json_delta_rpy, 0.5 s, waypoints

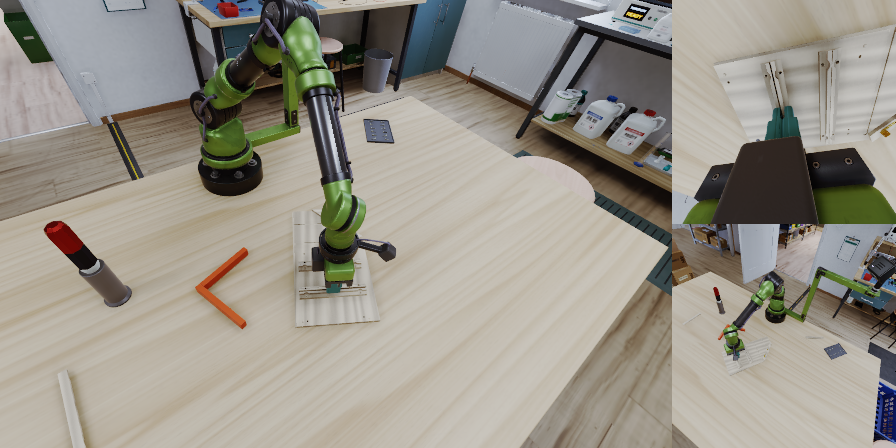R 462 20 31, 0 0 -100, -87 49 0, 4. Camera 703 -203 584, -50 44 -74, 59 80 8

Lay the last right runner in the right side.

{"arm": {"position": {"x": 0.0, "y": 0.3, "z": 1.2}, "grip": 0.28}}
